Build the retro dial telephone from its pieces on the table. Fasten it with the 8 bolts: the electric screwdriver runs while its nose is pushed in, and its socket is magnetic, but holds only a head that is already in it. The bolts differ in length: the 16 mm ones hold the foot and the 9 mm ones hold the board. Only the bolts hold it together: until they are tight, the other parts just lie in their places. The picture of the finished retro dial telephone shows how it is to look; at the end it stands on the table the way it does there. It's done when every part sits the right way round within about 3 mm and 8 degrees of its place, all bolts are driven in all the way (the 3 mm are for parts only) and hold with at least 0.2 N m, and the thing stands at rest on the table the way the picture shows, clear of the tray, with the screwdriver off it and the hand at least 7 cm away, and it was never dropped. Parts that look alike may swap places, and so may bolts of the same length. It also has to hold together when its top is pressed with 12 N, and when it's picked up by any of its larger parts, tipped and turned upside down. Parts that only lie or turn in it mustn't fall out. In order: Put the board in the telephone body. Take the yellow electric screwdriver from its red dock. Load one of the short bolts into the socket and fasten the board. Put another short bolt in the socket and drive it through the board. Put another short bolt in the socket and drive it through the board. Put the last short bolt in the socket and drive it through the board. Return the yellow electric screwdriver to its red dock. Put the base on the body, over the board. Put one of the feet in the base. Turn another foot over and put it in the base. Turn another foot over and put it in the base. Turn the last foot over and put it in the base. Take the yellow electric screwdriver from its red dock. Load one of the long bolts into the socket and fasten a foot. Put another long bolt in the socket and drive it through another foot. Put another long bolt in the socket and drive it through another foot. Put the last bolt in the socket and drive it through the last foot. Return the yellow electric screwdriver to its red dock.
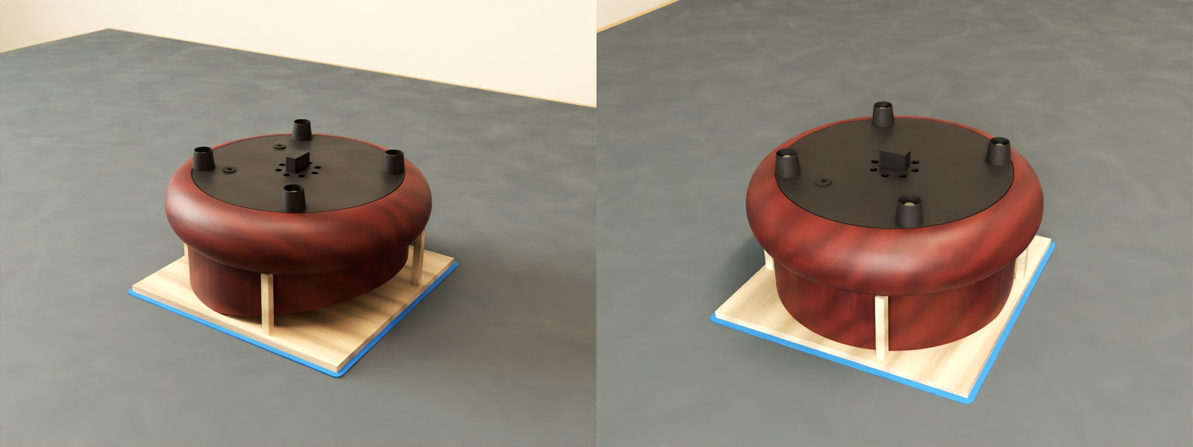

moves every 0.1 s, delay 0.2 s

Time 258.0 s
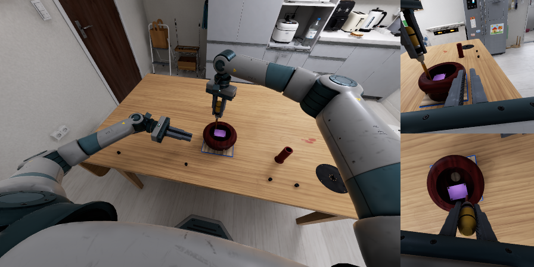C550 R524625382499600499414500552029e590557328 L491632349596520482481501402014e370609298

hold
hold
R500500498
hold
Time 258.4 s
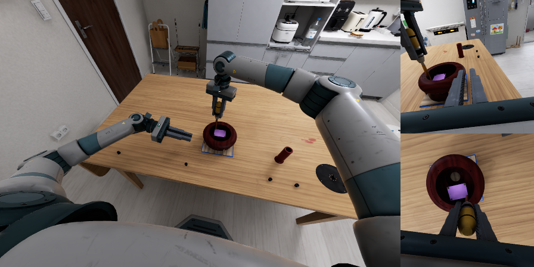C550 R524626382499600499414500552029e590558328 L491632349596520482481501402014e370609298

hold
hold
hold
hold
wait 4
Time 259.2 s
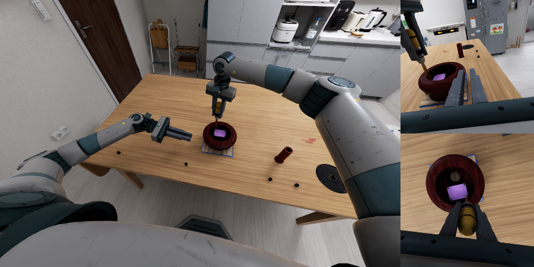C550 R524627382499600499414500552029e590558328 L491632349596520482481501402014e370609298

hold
R501499499
R501502499
R501505499
R501507498
R501508498
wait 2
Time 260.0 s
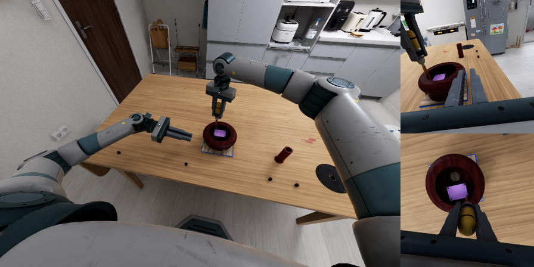C550 R524628382499600500414500552029e590559328 L491632350596520482481501402014e370609299

R501504498
hold
R501504498
R501505498
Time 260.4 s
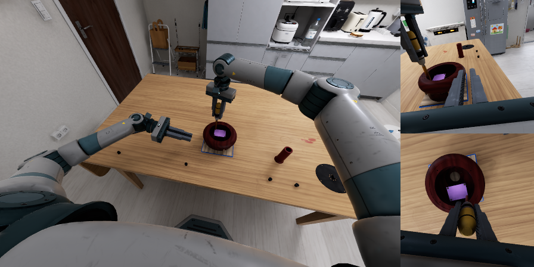C550 R524628383499600499414500552029e590559328 L491632350596520482481501402014e370609299

hold
hold
R501505498
hold
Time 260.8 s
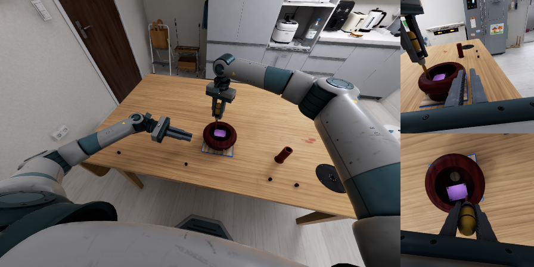C550 R524628383499600499414500552029e590559328 L491632350596520482481501402014e370609299

R501505498
hold
R501505498
hold
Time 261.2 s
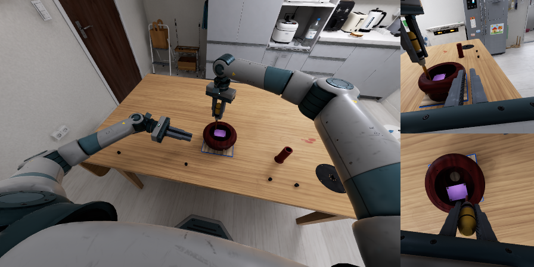C550 R524628383499600500414500552029e590559328 L491632350596520482481501402014e370609299

R501505498
hold
R501505498
hold
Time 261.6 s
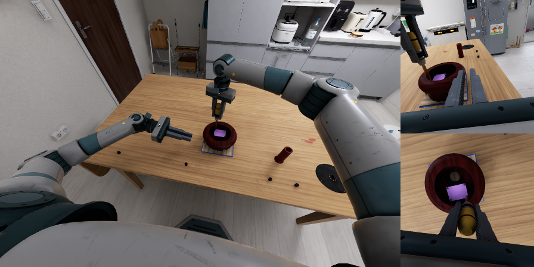C550 R524628383499600500414500552029e590559328 L491632350596520482481501402014e370609299

R501506498
hold
R501505498
hold
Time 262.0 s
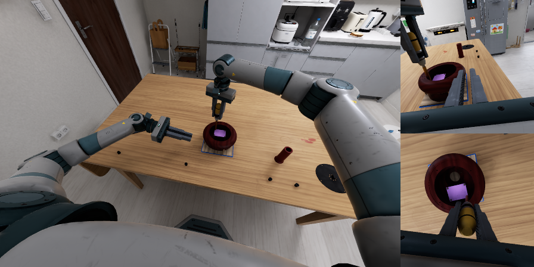C550 R524629383499600500414500552029e590559328 L491632350596520482481501402014e370609299

hold
R501505498
hold
hold
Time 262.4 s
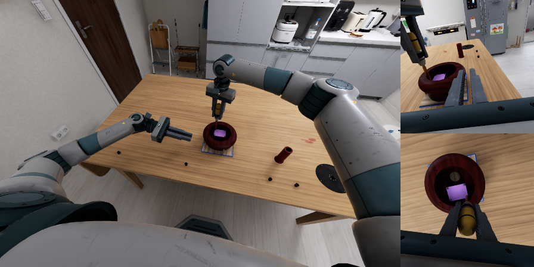C550 R524629383499600500414500551029e590559328 L491632350596520482481501402014e370609299

hold
hold
hold
hold
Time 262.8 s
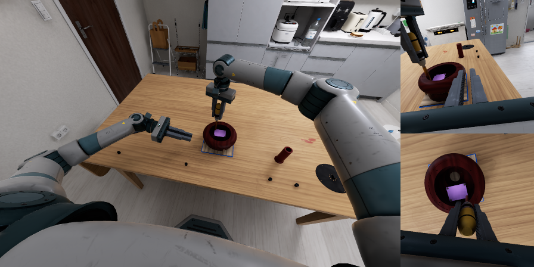C550 R524629383499600500414500552029e590559328 L491632350596520482481501402014e370609299

hold
hold
hold
hold
hold
hold
hold
hold
hold
hold
hold
R501505498
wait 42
R501503498
R501501498
R501495498
R501488498
R501478498
R501467497
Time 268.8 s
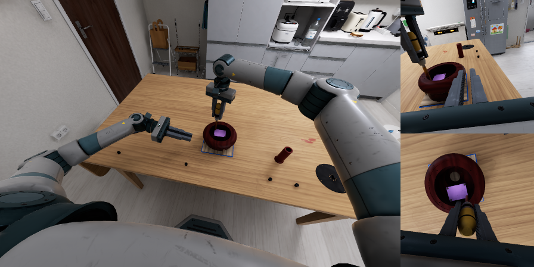C550 R524628382499600499414500552029e590559328 L491632350596520482481501402014e370609299

R506459494
R512460491
R524468486e524481492
R536478481 Le502499503
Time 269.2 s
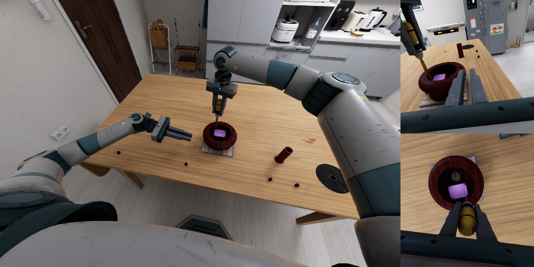C550 R525619381499600499414500552029e592553327 L491632349596520482481501402014e370609298

R547487475
R554490471
R557494469
R558495469
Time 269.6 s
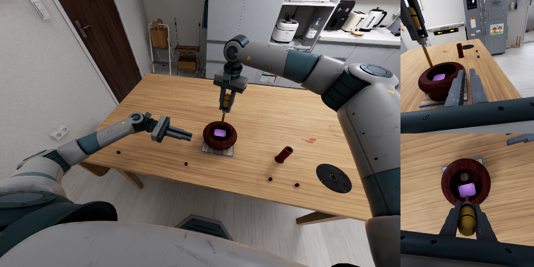C550 R536612376499600500414499552029e606548322 L491632349596520482481501402014e370608298

R557496470
R557496470
R558496469
R559496469
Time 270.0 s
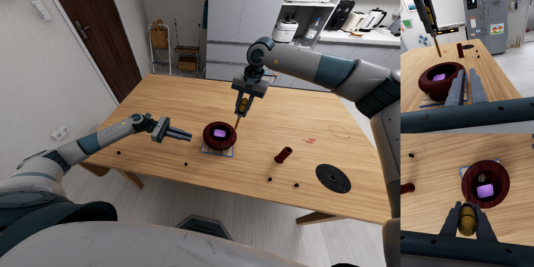C550 R554611367499600500414499552029e623549313 L491632349596520482481501402014e370609299

R559497469
R558497470
R557497470
R557496471
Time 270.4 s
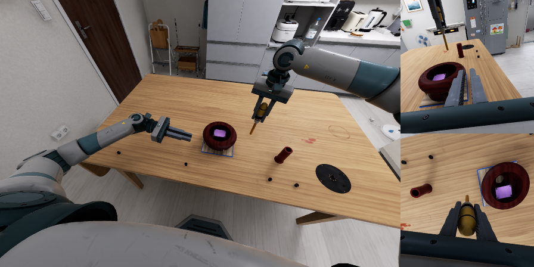C550 R572610358499600500414499552029e638549300 L491632350596520482481501402014e370609299

R558495471
R558494471
R557494471
R555495472
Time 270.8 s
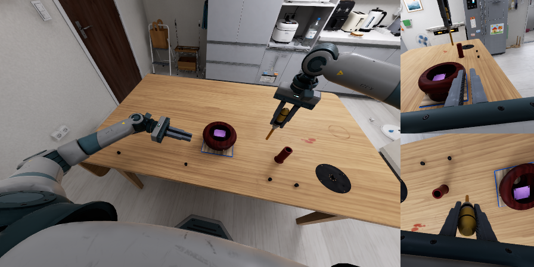C550 R590610349499600500414499552029e650550286 L491632350596520482481501402014e369609299

R546496476e521498462
R535497482
R521497488
hold
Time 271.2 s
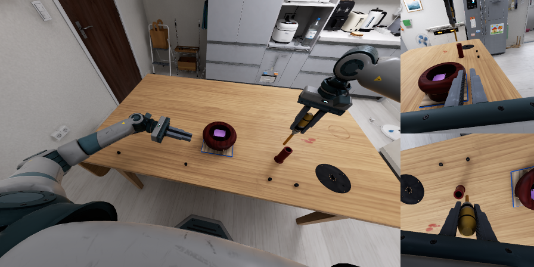C550 R607608342499600500414499552029e658549273 L491632350596520482481501402014e369609299

R504498497
hold
hold
hold
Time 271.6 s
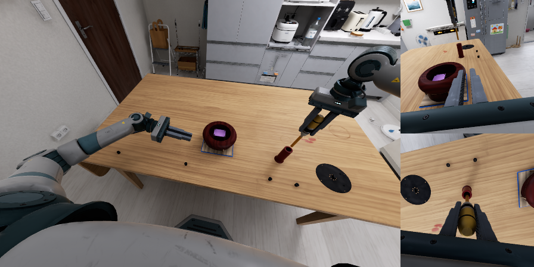C550 R611608340499600499414500552029e659549270 L491632350596520482481501402014e369608299

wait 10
R500502499
R500506499
R500517499
R499527498
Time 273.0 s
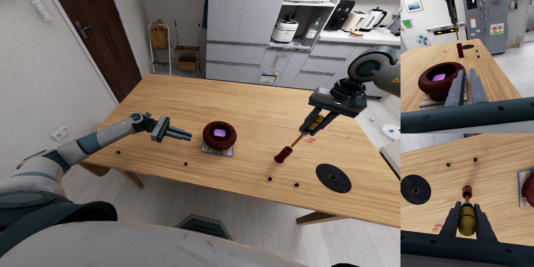C550 R611608340499600499414500552029e659549270 L491632350596520482481501402014e369608299

R499538498
R499544499
R500548499
R500548499
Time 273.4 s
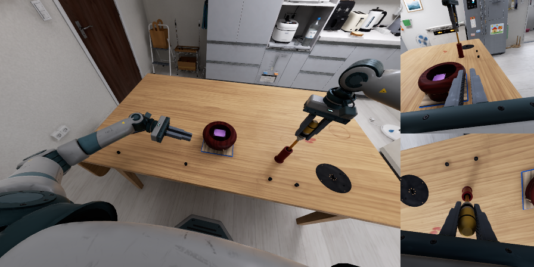C550 R611619340499600499414500552029e659554270 L491632350596520482481501402014e369608299

R500543499e498516501
R499536499 Le502500501
R499527499
R499521498
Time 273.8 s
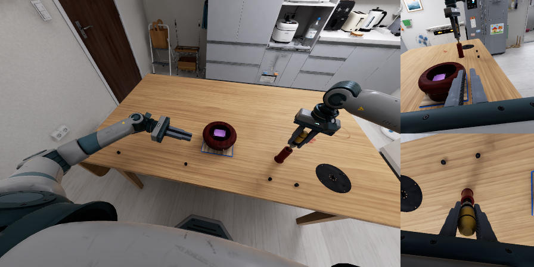C550 R611635340499600499414500552029e659561270 L491633350596520482481501402014e369609299

R499512499e499504502
R500507499
hold
R500501499500500500527
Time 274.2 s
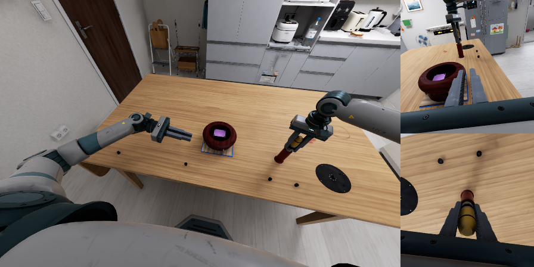C550 R611640340499600499414500552029e659562270 L491632350596520482481501402014e369609299

hold
hold
hold
hold
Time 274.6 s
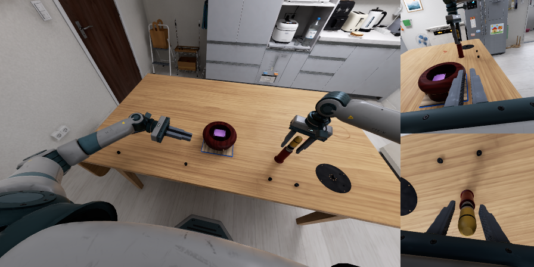C550 R611640340499600499414500552056e659562270 L491632350596520482481501402014e369608299

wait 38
R500498499
R500493499
R500485499
R500471499
R500458499
R500447500
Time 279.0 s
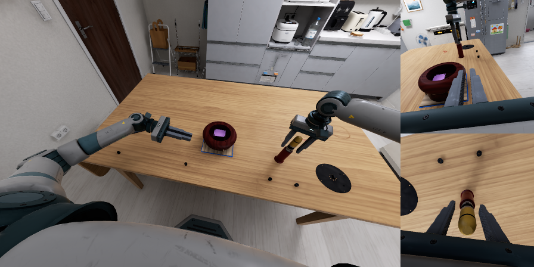C550 R611638340499600499414500552056e659561270 L491632350596520482481501402014e369609299

R501443499500501500497
R507447496500504500507
R516455491500509500493
R531469484500517500500e510485476
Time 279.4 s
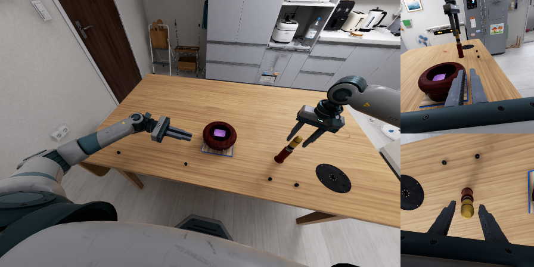C550 R611622340499600500415500552053e660555270 L491632350596520482481501402014e369609299

R544480478500524500494
R553490474500529500500
R557495472500532500492
R558499473500533500500
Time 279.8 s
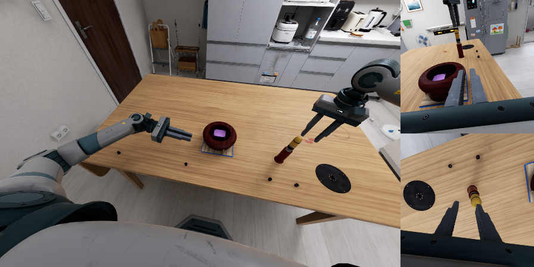C550 R621613335499600500426499567040e664552259 L491633350596520482481501402014e370609299

R557503474499533499495
R554513475499533499500
R550523476500533499500
R546534478500533499500
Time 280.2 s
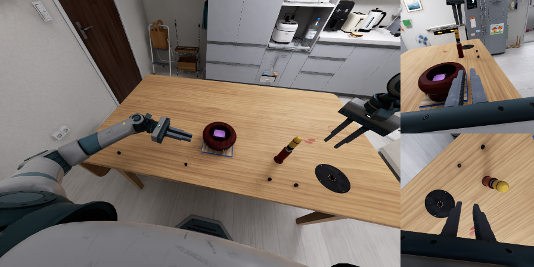C550 R639614328499600500454500589027e667553246 L491633350596520482481501402014e370609299

R544541479500533499500
R541545480500533499500
R541547481500533499503
R540547481501533499500
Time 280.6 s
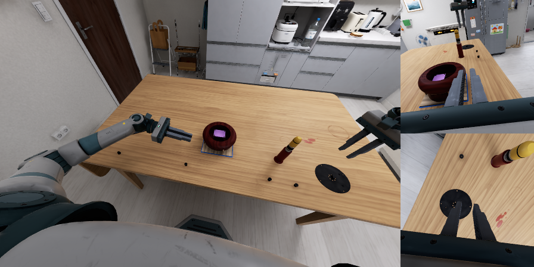C550 R654624321499600500489500599027e669555237 L491633350596521482481501402014e370609299

R540546481501533499496
R540545481501532499500
R537543481501530499500
R530535484501525499500
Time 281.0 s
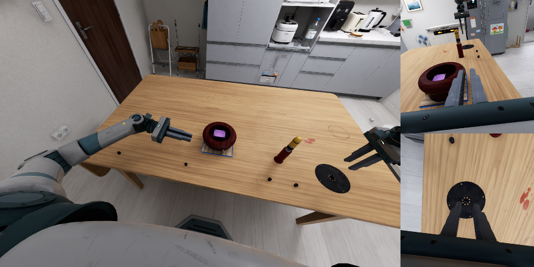C550 R667639316499600500525500597026e669558231 L491633350596521482481501402014e370609299

R522525488501518499500
R512513493500511500500
R506505496500505500500
R501501499
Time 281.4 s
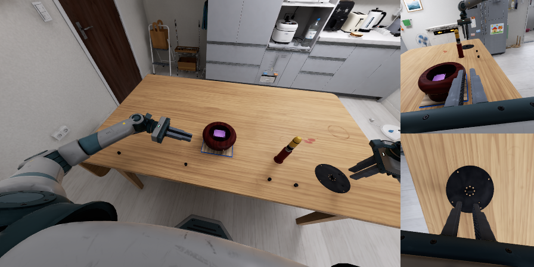C550 R676651311500600501549500587026e669560229 L491633350596521482481501402014e369609299

R500500499
hold
hold
hold
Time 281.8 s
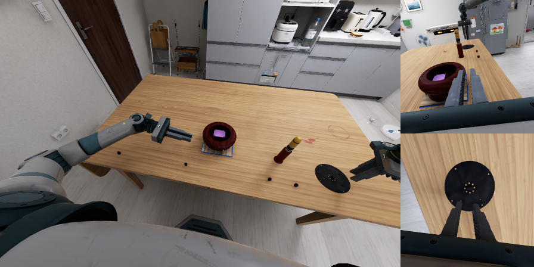C550 R677652311500600500552500586026e669560229 L491633350596521482481501402014e369609299

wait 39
R498500500500504500500
R497502501500510500500
R495505502500522500500
R493508504500533499500
R491511505500543499500e500502510
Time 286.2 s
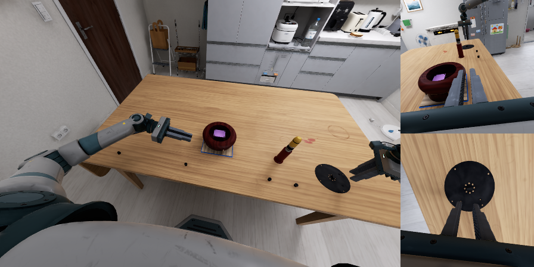C550 R677652311500600500556500583026e669560230 L491633350596521482481501402014e370609299

R490513506500548499500
R490514507500552500500
R489513506500553500500 L499498500500500500500
R489514506500553500500
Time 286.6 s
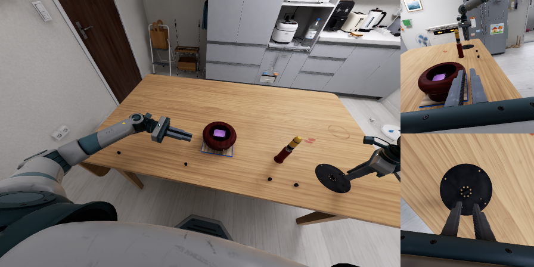C550 R675655313500600500587500549026e669560233 L491632350596521482481501402014e369609299

R490515505501551500500
R491515505501544500500
R493516504501535500500
R495517502500523499500
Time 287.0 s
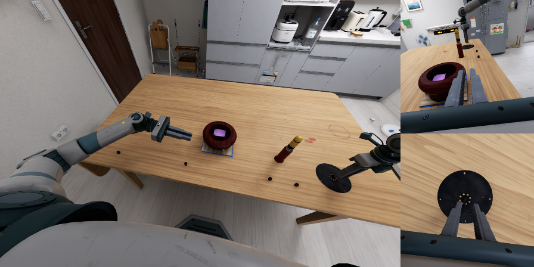C550 R671660315500600500600500495026e668562235 L491631350596521482481500402014e369608300

R498517501
R498514500
R499510500
R499505500
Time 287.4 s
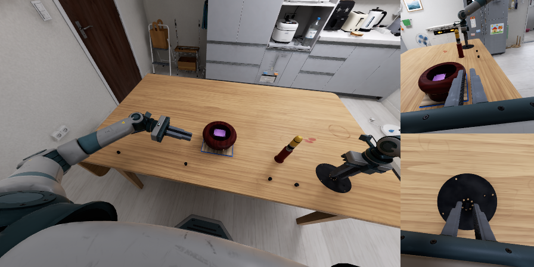C550 R670665316501600500595499469026e668564238 L491631350596521482481500402014e369608300

R500502499500500500474
hold
hold
hold
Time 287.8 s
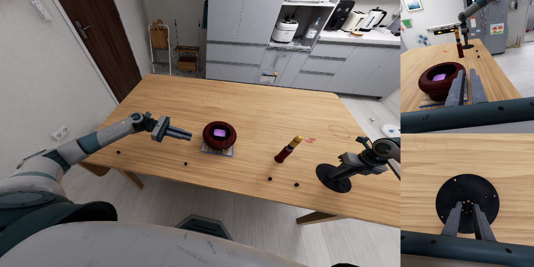C550 R670667316501600500595499469007e668565238 L491631350596521482481500402014e369608300

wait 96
R499497499 L497499499
R499493499 L493498500
R497487501 L485497502500500501504
R495478504501499500500 L473497504500500502500
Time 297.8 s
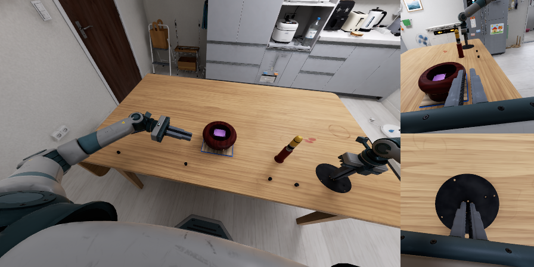C550 R670667316501600500595499469007e668565238 L490631350596521482481500402014e369608299

R488473512501496500500 L461500504501500506505
R480473522500491500500 L450506503503500512500
R471476533500487500500e495497531 L441513501504500519509
R464480542500484500500 L435519499505500524500
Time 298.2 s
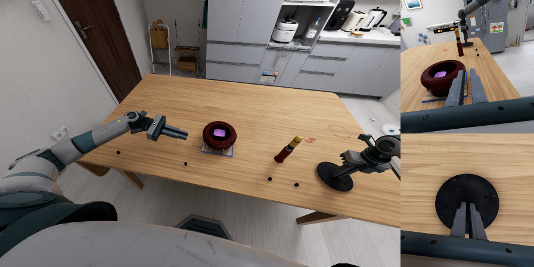C550 R668662318500600500596500471007e668563238 L482631351595524482481500402019e364603297

R460481547500483500500 L431522498505500528506
R458484549500482500500 L429523497506500529500
R457483550500482500500 L427522496506500530504
R457483550501482500500 L426521496506500530500
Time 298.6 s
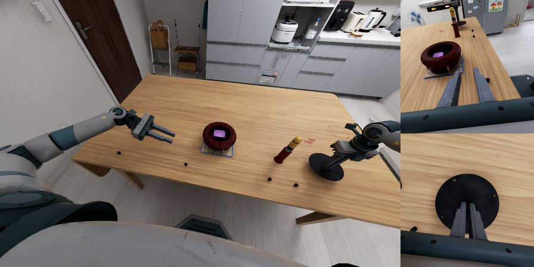C550 R658657330500600500599500488007e665565251 L463639351586548484481500402030e355589293

R457482549501482500500e482499552 L425521496506501530500
R457483548501481500500 L425521496506501530500
R458483548500481500500 L426520497506500530500
R458483549500481500500 L425519497506500530500
